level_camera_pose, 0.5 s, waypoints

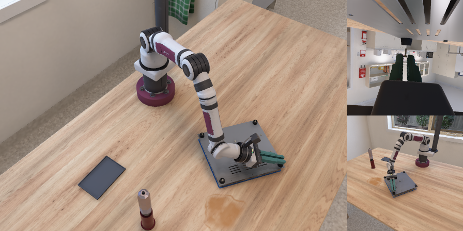R 386 915 552, 94 33 3, -3 -2 100, 6. Camera 986, 1 77 63, 100 -1 0
R597729388594533503497498600006

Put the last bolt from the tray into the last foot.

R597730388594533503498498600000
